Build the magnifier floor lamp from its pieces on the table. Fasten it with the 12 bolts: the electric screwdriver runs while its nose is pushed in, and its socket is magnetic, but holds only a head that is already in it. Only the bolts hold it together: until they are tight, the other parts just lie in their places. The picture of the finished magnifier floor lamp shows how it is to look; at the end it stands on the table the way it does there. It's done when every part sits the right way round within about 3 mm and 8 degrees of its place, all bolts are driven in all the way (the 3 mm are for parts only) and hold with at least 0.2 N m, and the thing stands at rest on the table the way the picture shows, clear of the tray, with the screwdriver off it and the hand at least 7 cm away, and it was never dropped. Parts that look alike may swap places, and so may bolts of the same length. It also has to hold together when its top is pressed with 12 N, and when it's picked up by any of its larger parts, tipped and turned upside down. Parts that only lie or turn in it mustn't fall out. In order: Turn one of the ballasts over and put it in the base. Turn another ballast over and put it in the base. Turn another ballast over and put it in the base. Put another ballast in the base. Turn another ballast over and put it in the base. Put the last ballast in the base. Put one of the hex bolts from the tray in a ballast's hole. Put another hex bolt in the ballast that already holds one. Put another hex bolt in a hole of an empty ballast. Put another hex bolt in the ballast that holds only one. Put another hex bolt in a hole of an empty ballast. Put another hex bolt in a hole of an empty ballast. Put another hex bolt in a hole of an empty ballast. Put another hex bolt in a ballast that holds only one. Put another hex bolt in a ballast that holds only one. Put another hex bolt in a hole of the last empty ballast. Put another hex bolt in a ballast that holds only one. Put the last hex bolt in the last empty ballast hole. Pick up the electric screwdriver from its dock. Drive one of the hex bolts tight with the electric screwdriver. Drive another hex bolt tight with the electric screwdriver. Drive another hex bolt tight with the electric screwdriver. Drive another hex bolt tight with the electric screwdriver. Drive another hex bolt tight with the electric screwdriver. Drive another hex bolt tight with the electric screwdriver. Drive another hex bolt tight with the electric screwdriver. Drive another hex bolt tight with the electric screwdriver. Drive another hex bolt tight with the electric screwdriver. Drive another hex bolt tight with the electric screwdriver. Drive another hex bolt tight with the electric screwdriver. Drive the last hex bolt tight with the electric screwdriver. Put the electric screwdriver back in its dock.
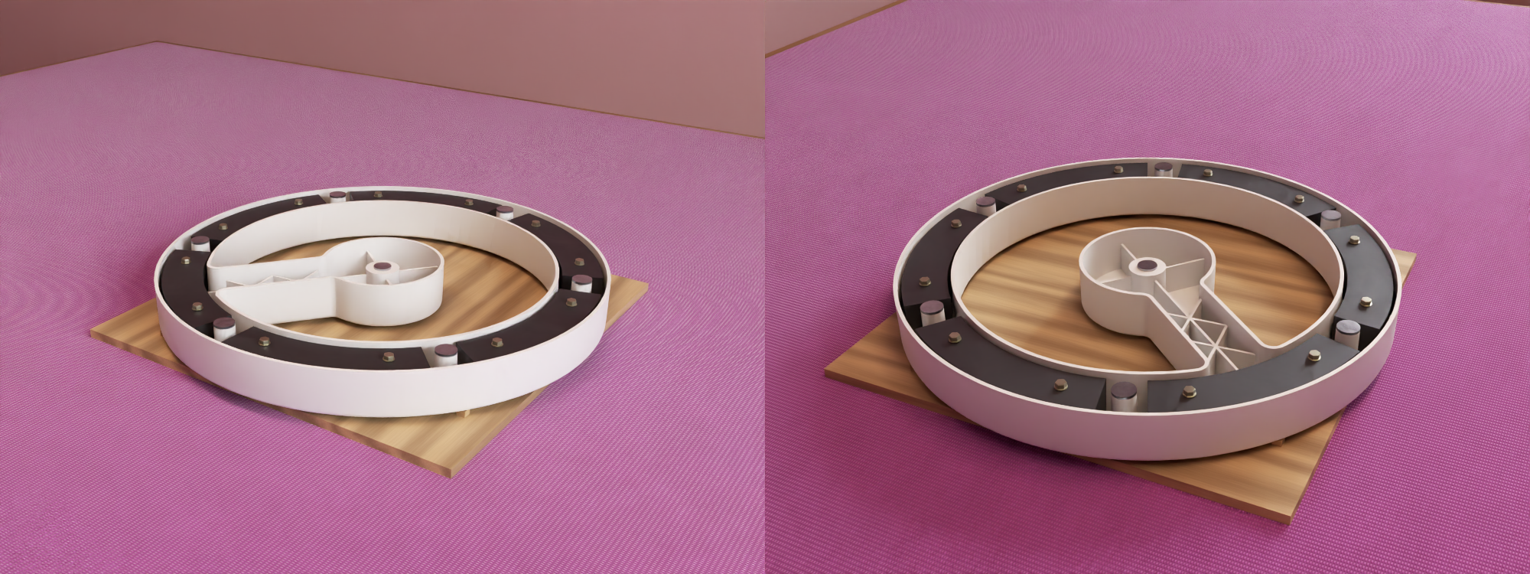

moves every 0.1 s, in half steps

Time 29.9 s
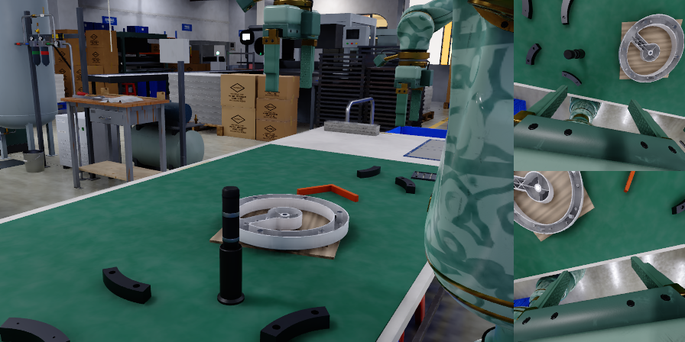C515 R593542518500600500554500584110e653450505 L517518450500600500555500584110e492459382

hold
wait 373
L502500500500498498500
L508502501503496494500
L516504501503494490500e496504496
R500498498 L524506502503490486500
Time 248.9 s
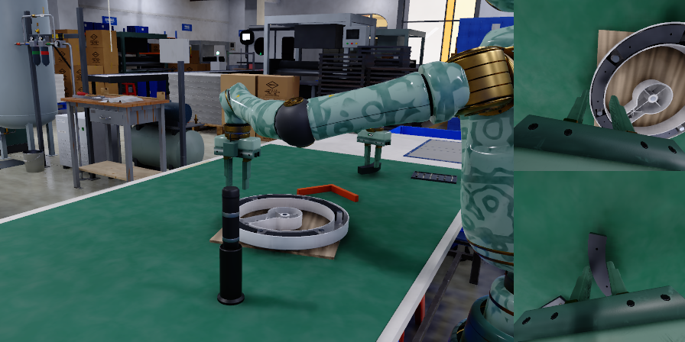C515 R609598646500600501432499573028e666539603 L492587532500600499589499454038e524535467

R489440461500496500500
R484458432500492500500
R480474412500490500500
R479480404498490500500
R479484404498490500500
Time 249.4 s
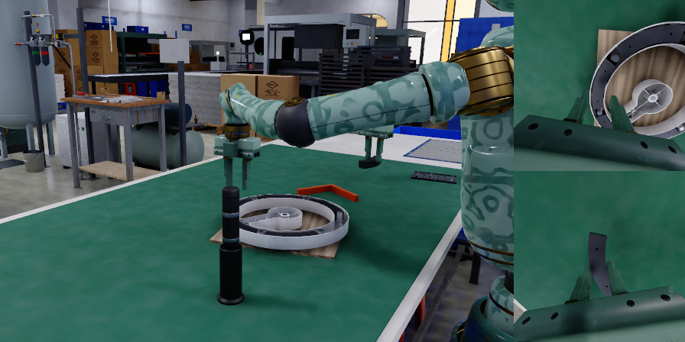C515 R604590628500600502427499568028e673537605 L492587531501600499589499454038e524535467

R477484402498490500500
R475484401498490500500
R473484401498490502500
R475484399498490502500
R477480400498490500500
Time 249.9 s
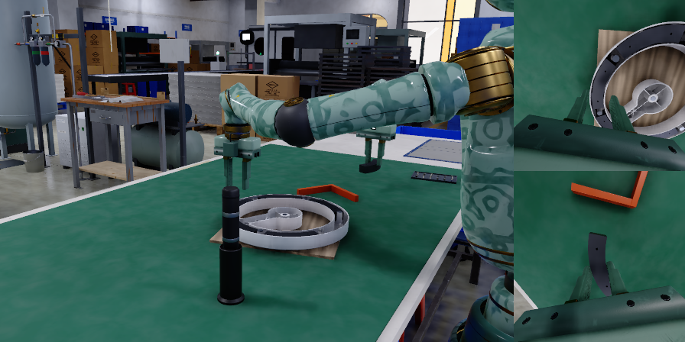C515 R597587599500600501421499561028e670537604 L492587532500600499589499454038e524535467

R479480398498488500500
R481480398500488500500
R479480400500490500500
R475480401498490500500
R477482400498490502500
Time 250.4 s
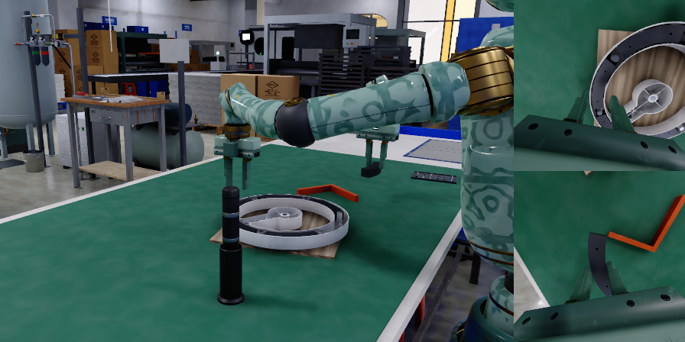C515 R592583574500600500415500553028e658534601 L492587532500600499589499454038e524535467

R481484404500490502500
R482486410500490500500
R481488422500492500500e450498471
R485490446
R491492465498496500500
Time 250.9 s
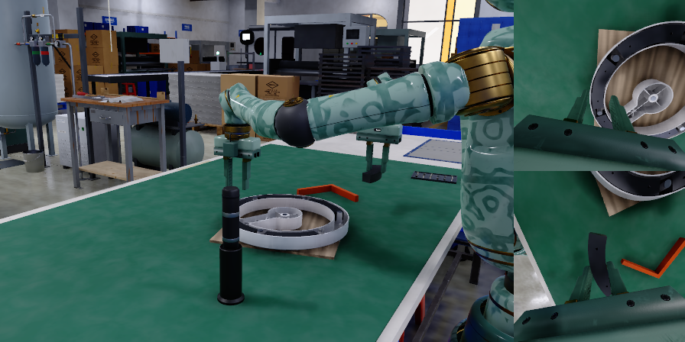C515 R586580551500600500412500547028e644532594 L492587531501600499589499454038e524535467

R497492484
hold
hold
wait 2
B500501500
B498506500
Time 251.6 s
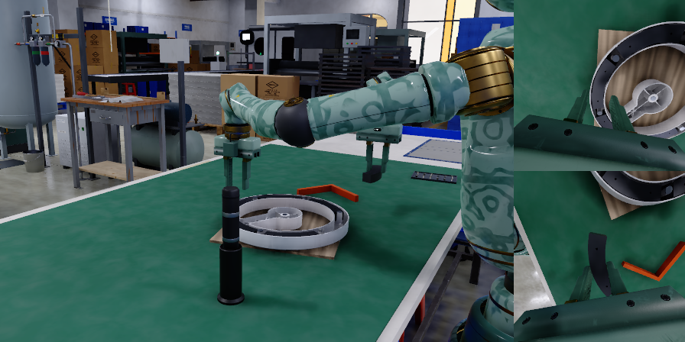C515 R586580550500600500411500546028e643532593 L492587531500600499589499454038e524535467

B496514500
B494522501
R498496496502500500500 B492529501
B491536501
B489542501
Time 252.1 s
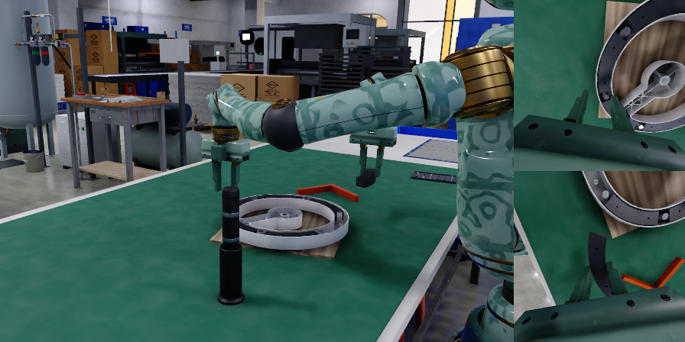C515 R578580538500600500411500545028e635532581 L484586519500600499589499454038e516535455

B488545501
B487548501
B487547501
B488546501
B488543501
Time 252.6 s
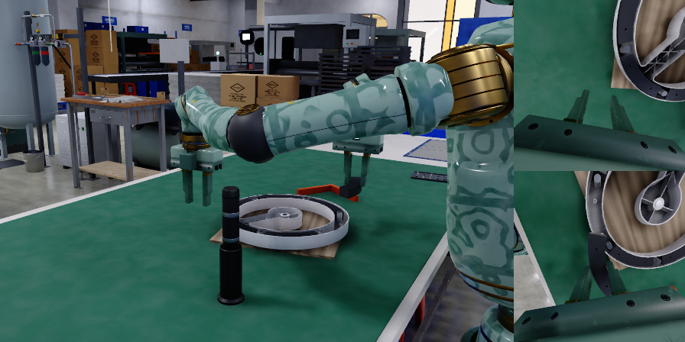C515 R563580515500600500411500545028e620532559 L469587496500600499589499455038e502535432

B489538501
B491533501
B493526501
B496518500
B498509500
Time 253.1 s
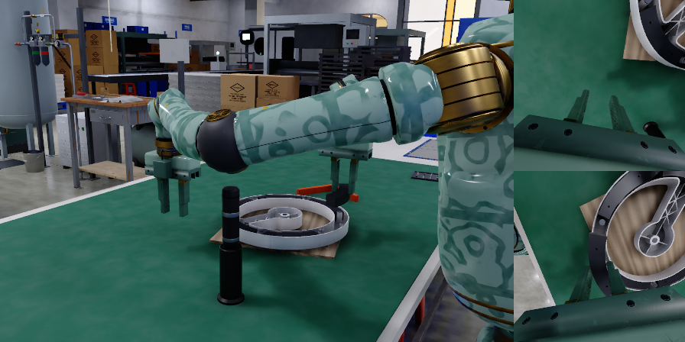C515 R554580501500600500411500545028e610532545 L460587481501600499589499455038e493535417

hold
hold
hold
hold
hold
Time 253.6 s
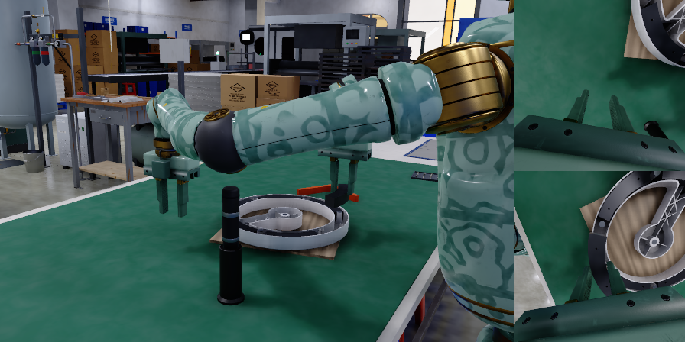C515 R554580500500600500411500545028e610532544 L460587481501600499589499455038e492535417

hold
hold
hold
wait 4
R500498500
R498504500
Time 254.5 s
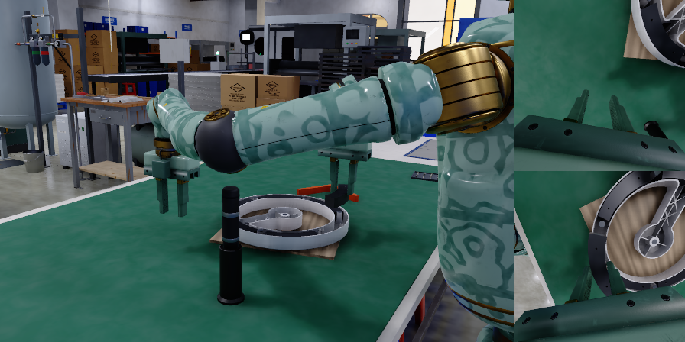C515 R554580501500600500411500545028e610532544 L460587481500600499589499455038e493535417

R498516500
R500532500
R502536498
R502528500
R502514500
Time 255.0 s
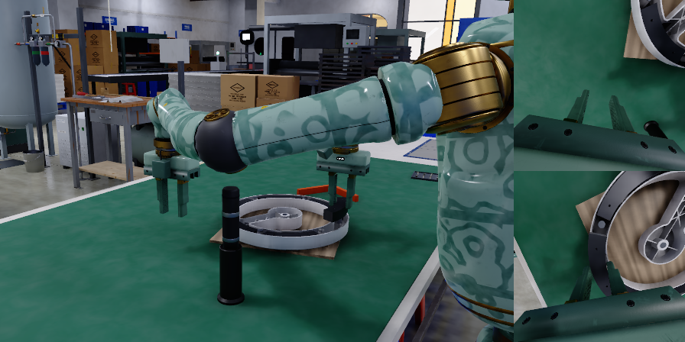C515 R553589501500600500411500545028e611538543 L460587481500600499589499455038e493535417

hold
hold
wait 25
R500498498
R500502498500502500500
R498506498
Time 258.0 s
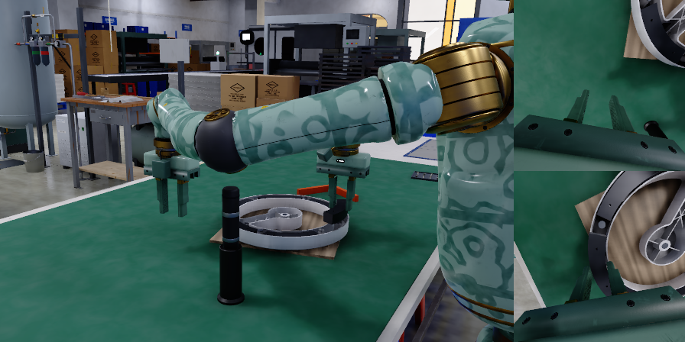C515 R553590501500600500411500545028e611539542 L460587481500600499589499455038e492535417

R498506498498502500500
R498506498
R500506500
R500506500
R500506500500502498500
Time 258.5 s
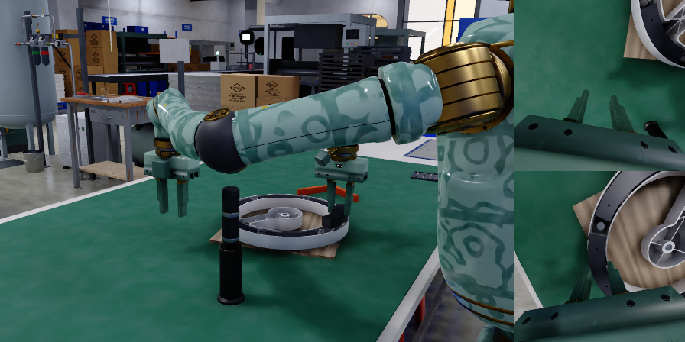C515 R553593500500600499411500546028e611541542 L460587481500600499589499455038e492535417

R500506498
R502506498
R502508498
R502508498
R500506498
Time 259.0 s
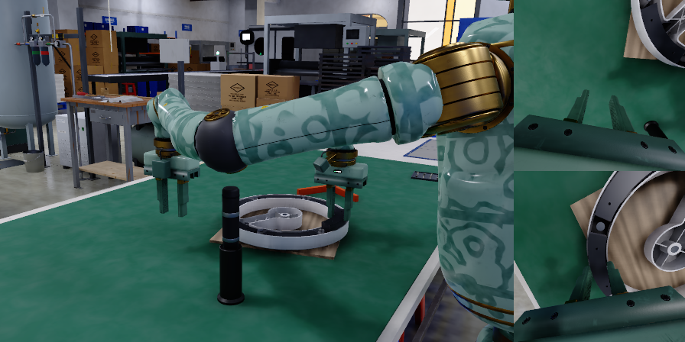C515 R553596500501600499412501547028e611543541 L460587481500600499589499455038e492535417

R500506500
R500504500
R502502500
R502500500
hold
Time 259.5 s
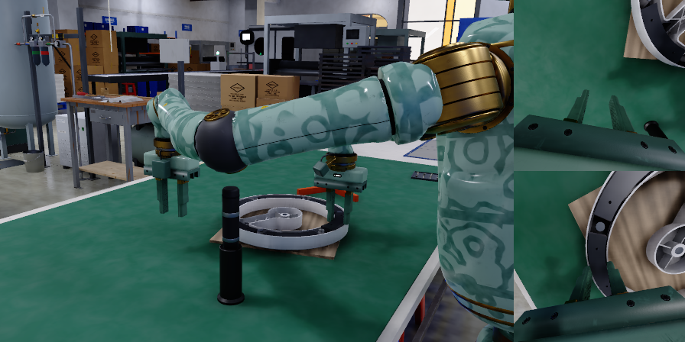C515 R553598500501600499412501547028e612544540 L460587481500600499589499455038e492535417

R500498500
hold
R500496500
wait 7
R502496498
R502500498500500500514
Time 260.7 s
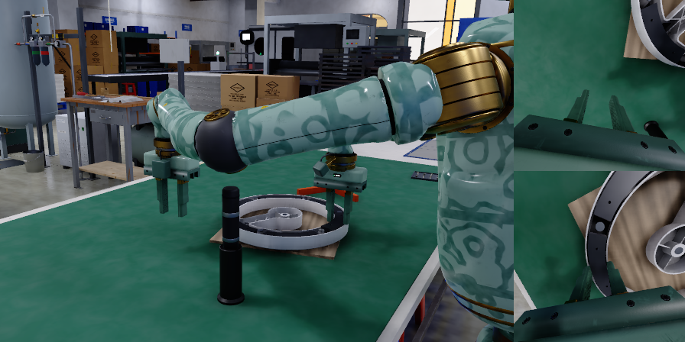C515 R553598500501600499412501547028e612544540 L460587481500600499589499455038e492535417

R500500498500500500510
hold
hold
R502498500
hold
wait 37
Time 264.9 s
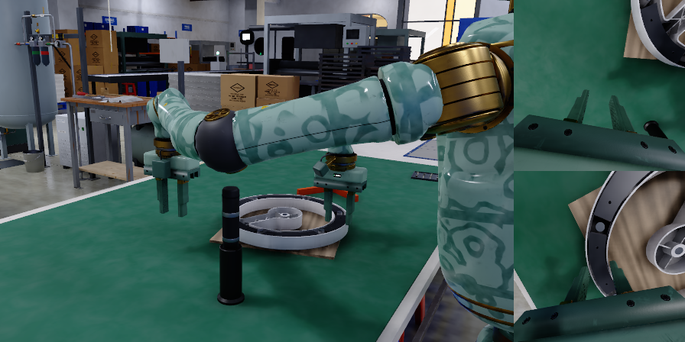C515 R553598500501600499412501547038e612544540 L460587481500600499589499455038e492535417

R502492498
R502482498500500500503
R505464507
R515444517502498500493
R535452535506498499500
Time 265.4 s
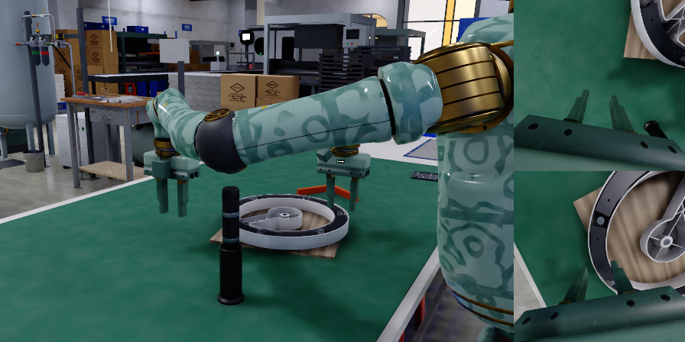C515 R555589503501600500411500546041e612539543 L460587481501600499589499455038e492535417

R559478558512498495491
R572498573514498495500
R573504579515496493500e571494537
R573504581515496493500
R571504581515498493497
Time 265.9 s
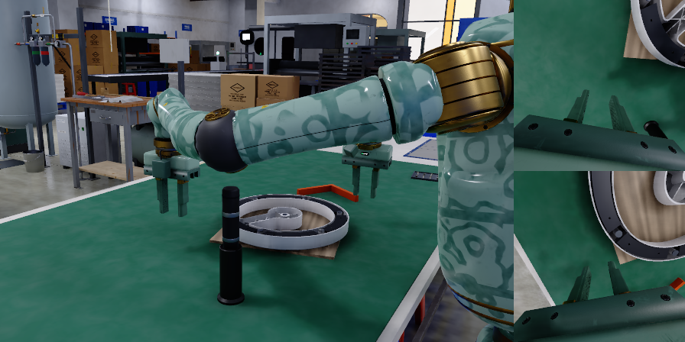C515 R574588524504599513410498544028e630534554 L460587481501600499589499455038e493535417

R571504583515498493500
R573502583515498493500
R575504581515498493500e581498513
R573504581515496493497
R571504577515496493507
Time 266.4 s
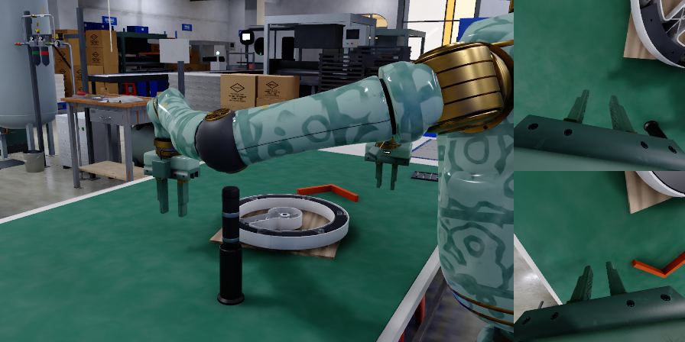C515 R594589546509596527409497541025e652532559 L460587481500600499589499455038e493535417

R569504577515498493500
R570506575515498493500
R571506577515498493496
R573506577515498493500
R569504577515496493500
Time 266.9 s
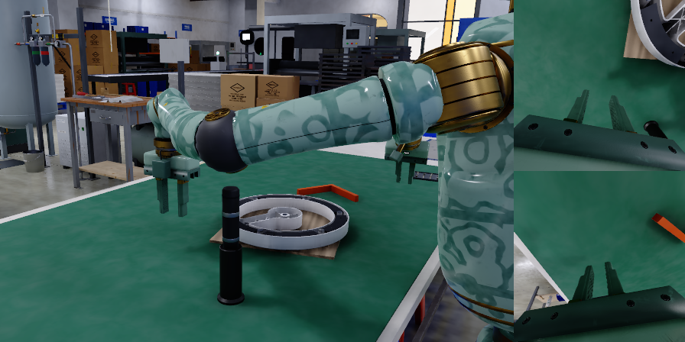C515 R613591568514591539408498538021e674531557 L460587481500600499589499455038e493535417

R567502576515496493500
R569500577516498495497
R569500577516498495500
R571500577515498493500
R573500579515498493500
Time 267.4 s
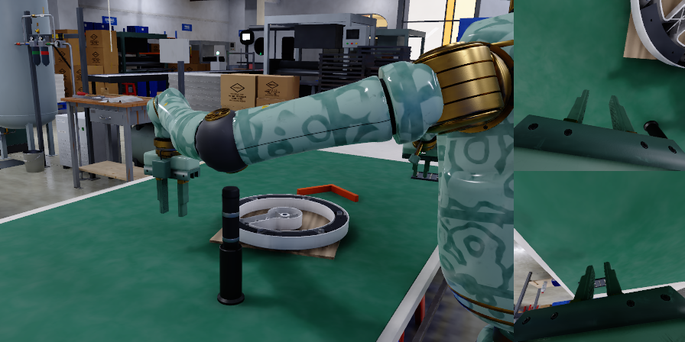C515 R632592589518584552407498536018e690528552 L460587481500600499589499455038e493535417

R573502579515498493496
R573502581514496495500
R571502579514496495500
R571502579515498493500
R569506577515498493500
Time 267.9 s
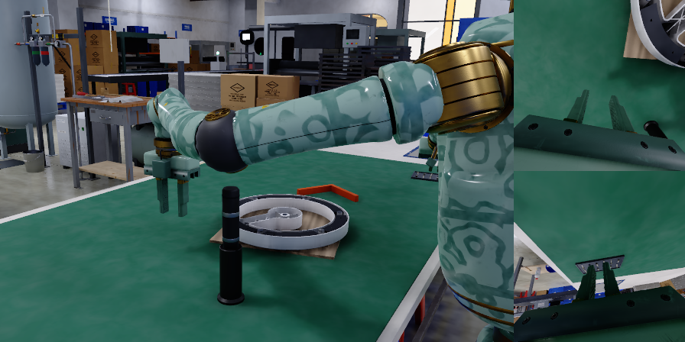C515 R652593612522575563406500533014e699524547 L460587481500600499589499455038e493535417

R562514570512498495500
R547526556508498499503
R526528541
R512526525502500500495
R503516512
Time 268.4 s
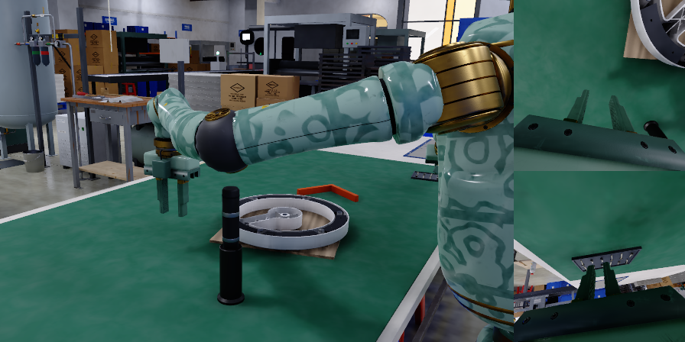C515 R662599624523571567405500532012e699526547 L460587481500600499589499455038e493535417

hold
R500500498
hold
hold
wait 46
R500500500
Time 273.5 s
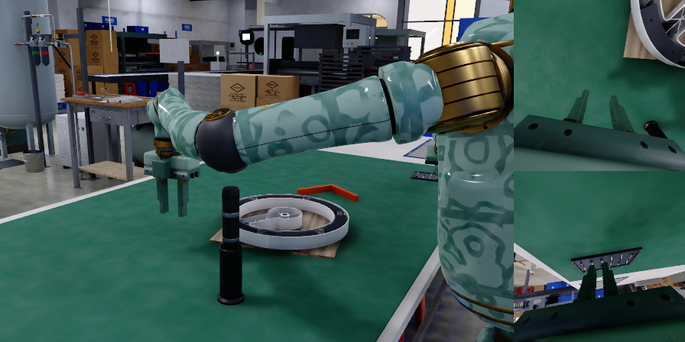C515 R662599624522571567405500532012e698526547 L460587481500600499589499455038e493535417

R502502504
R503504508
R503504510
R503502508500502500500
R503502508
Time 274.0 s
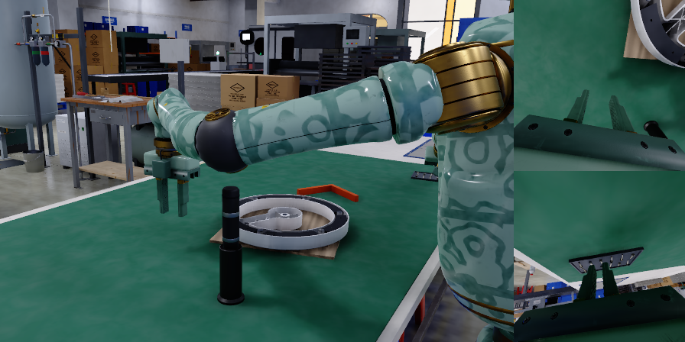C515 R662601626523571566406500533012e697527548 L460587481500600499589499455038e493535417

R503504510
R501504508
R503502508
R503502508
R503504510500502500500
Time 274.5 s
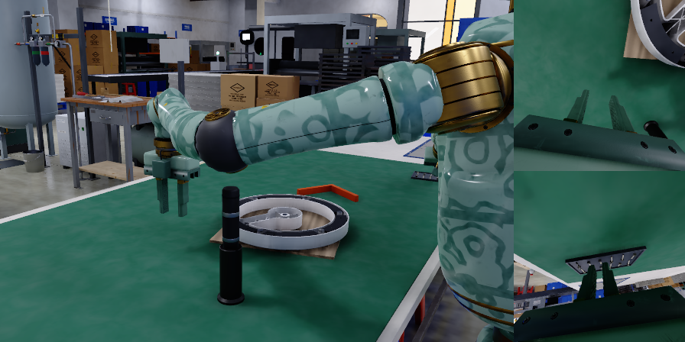C515 R663602629523571566406500533012e696528548 L460587481500600499589499455038e493535417

R503504510
R503502508
R503502508
R503504508
R503506508
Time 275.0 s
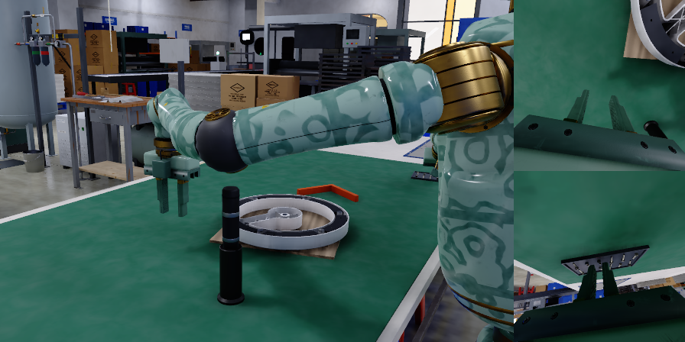C515 R664603632524571566406500534012e694530549 L460587481500600499589499455038e493535417

R501506506500502500500
R501506506
R500506504
R502506502
R502504500
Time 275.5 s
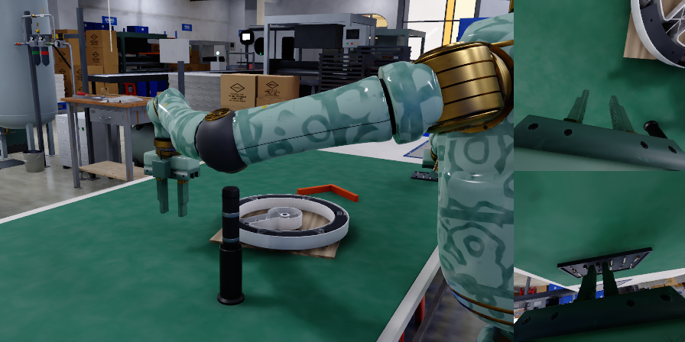C515 R664605634524571566406500535012e692531550 L460587481500600499589499455038e493535417

R500502500
R500504498
hold
R500500500
hold
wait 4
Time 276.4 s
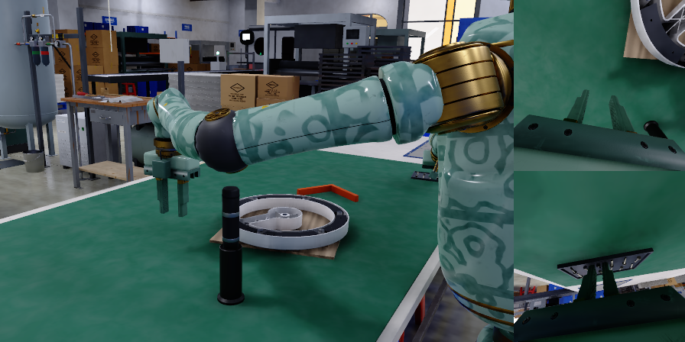C515 R664606634524571566406500535012e692531550 L460587481500600499589499455038e493535417

hold
R500500498500500500488
hold
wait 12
R500498500
R500490500
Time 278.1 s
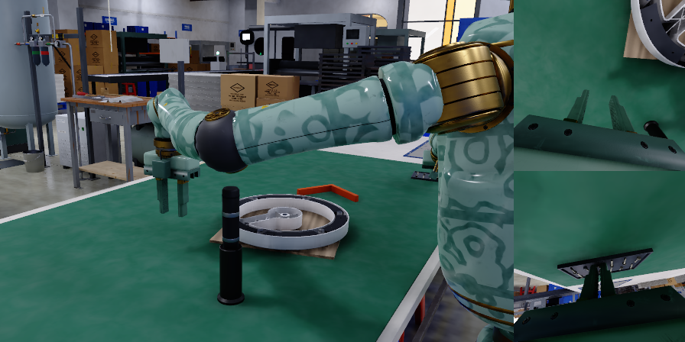C515 R664606634524571566406500535006e692531550 L460587481500600499589499455038e493535417

R498476498
R487464485498500504500
R469460469495502508500
R446470451491504513500
R425484439488506517500
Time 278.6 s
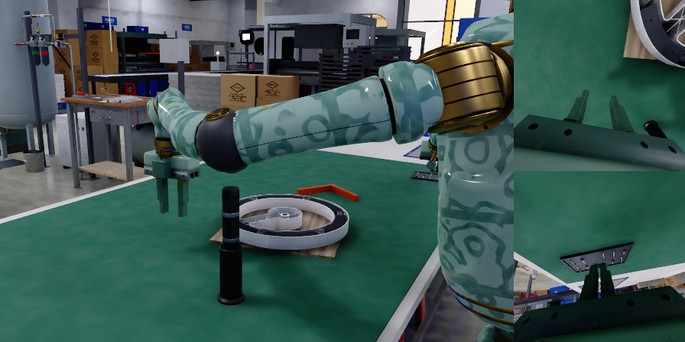C515 R657597627521575563407495536006e695528549 L460586481500600499589499455038e493535417

R418492430486506519500
R416494426486506519500
R416498426484506519500
R418502428484506519500
R416500428484506519500
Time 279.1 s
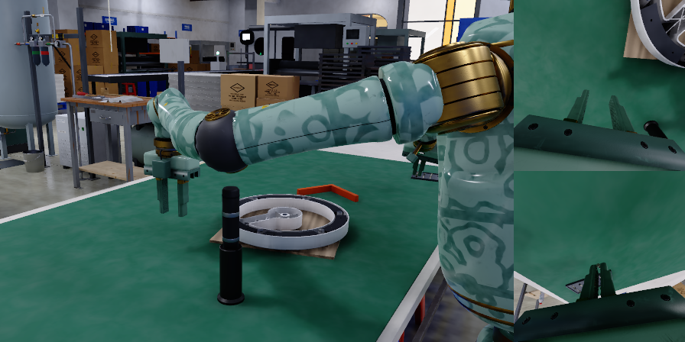C515 R634596608510585552411484542006e691529551 L460587481500600499589499455038e493535417

R414496428484508517500e467506515
R414494430484508517500
R414496430484506517500
R418496428484506517500
R420494429484508519500
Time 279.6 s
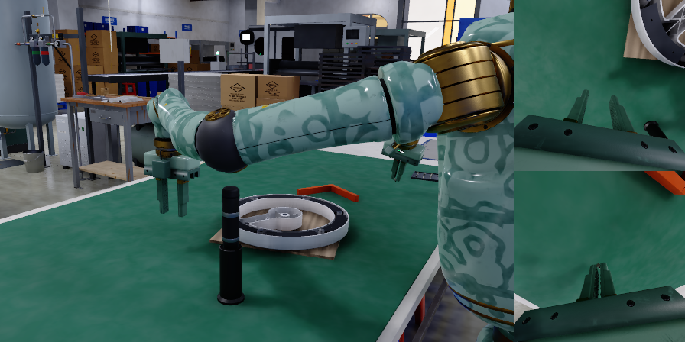C515 R611595588498592539417477551006e681532554 L460587481500600499589499455038e493535417

R422492429484508517500
R420492429482506516500
R418494428482506516500
R416494426482508516500
R418494426485508515500
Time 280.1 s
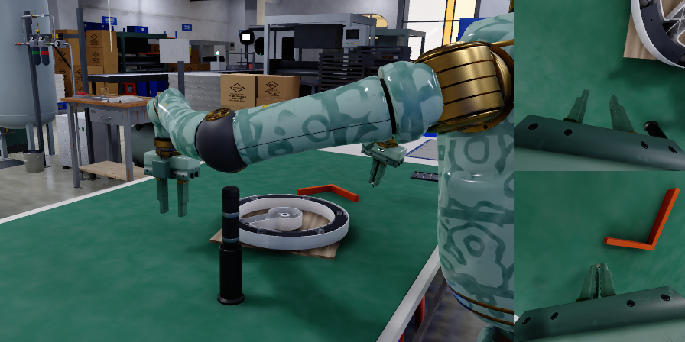C515 R588594568486596524425474561006e667536557 L460587481500600499589499455038e493535417

R420494429485506515500
R420494427482506516500
R420492427482508516500
R422492427483508515500
R420492427481506514500
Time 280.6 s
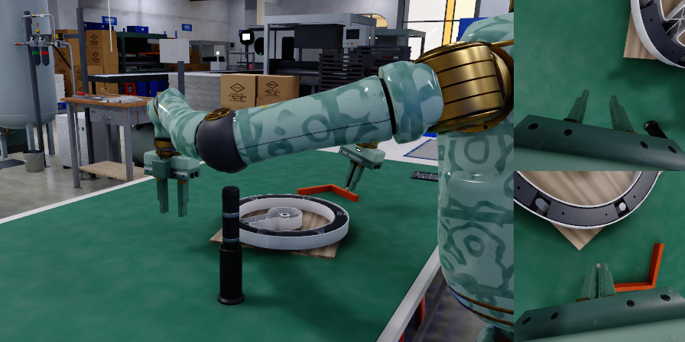C515 R566592547474596510434475571006e650541556 L460587481500600499589499455038e493535417

R420492429483506515500
R418492428483508515500
R418492428481508514500
R418492428481506514500
R420494429483506515500
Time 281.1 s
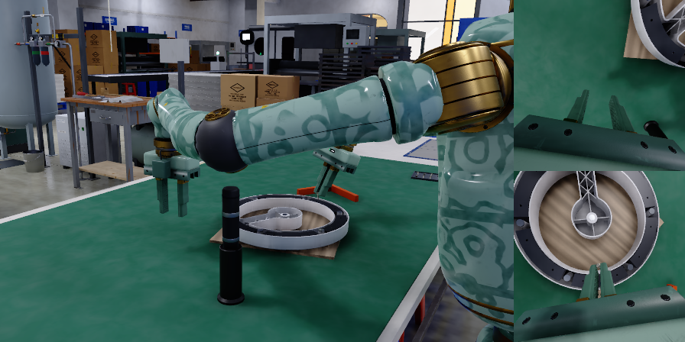C515 R545591529464593496441480578006e632546550 L460587481500600499589499455038e493535417

R420494427483508513500
R418492428481506512500
R416490428481506514500
R418492430481506514500
R422492431481506512500
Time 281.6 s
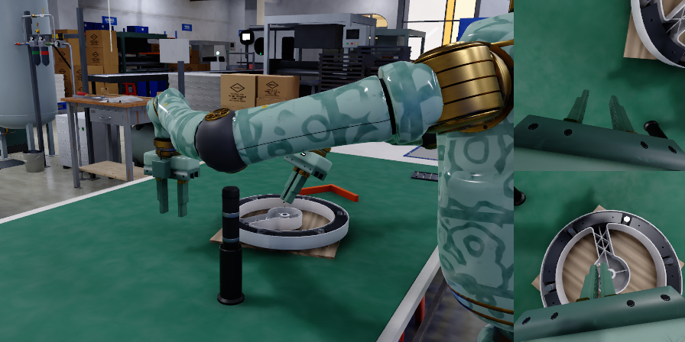C515 R520589507452586481449490585006e614550539 L460587481500600499589499455038e493535417

R422490433481508512500
R423492437483508513500
R440506448485504511500
R461522464489502507500
R480528482
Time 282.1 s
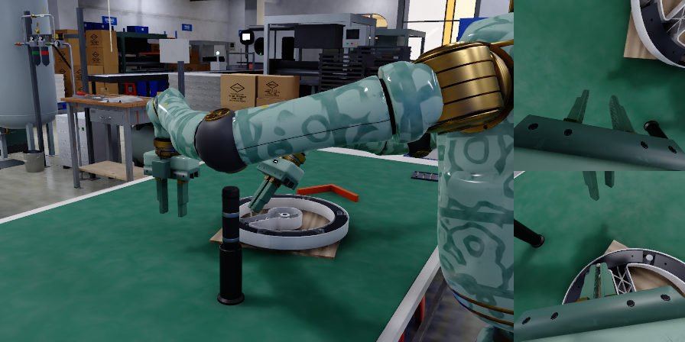C515 R502590491444577470453500588006e602553525 L460587481500600499589499455038e493535417

R495522493500502502500
R500514500
R502504502
R502500500
hold
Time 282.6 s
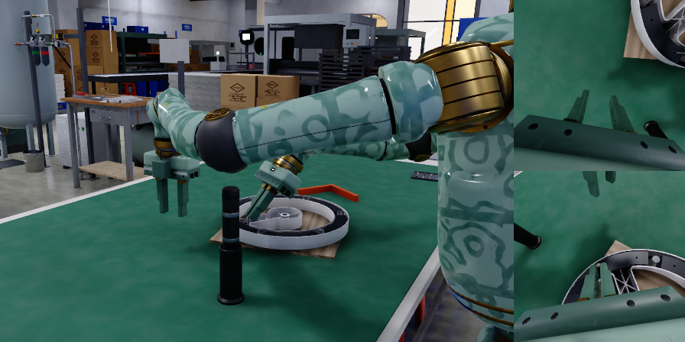C515 R501593490443577471454499589006e602554523 L460587481500600499589499455038e493535417

hold
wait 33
R500500500
R500504500
R500508498500500502500
R500508498
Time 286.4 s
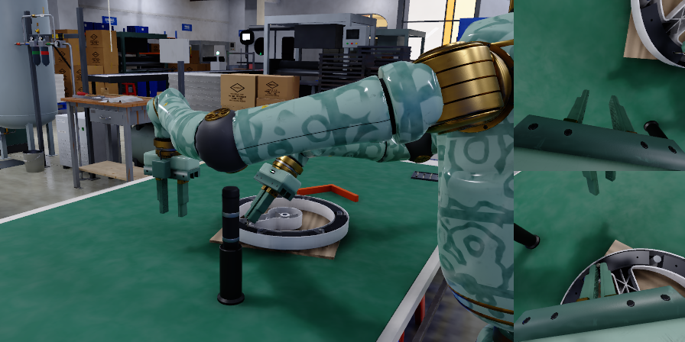C515 R501594490443576471454499589006e602555523 L460587481500600499589499455038e493535417

R500504500
R500504498
R500504498
hold
R502504500
R502506500
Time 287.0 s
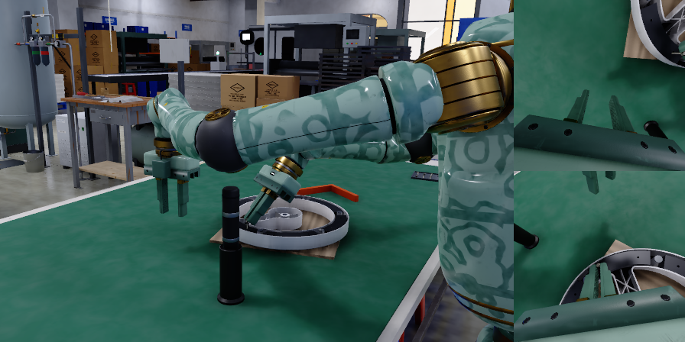C515 R500595490442576471454499589006e602556522 L460587481500600499589499455038e493535417

R500500500500500500500
hold
hold
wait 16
R502500500
R502498500502500498500
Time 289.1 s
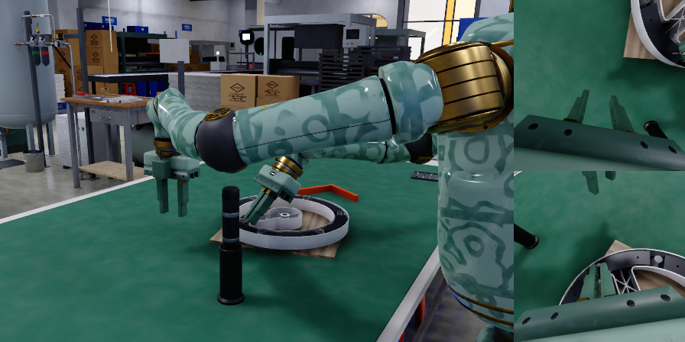C515 R500595490442576471454499589006e602556522 L460587481500600499589499455038e493535417

R502498500
R502500500
hold
R500502498
R500502498
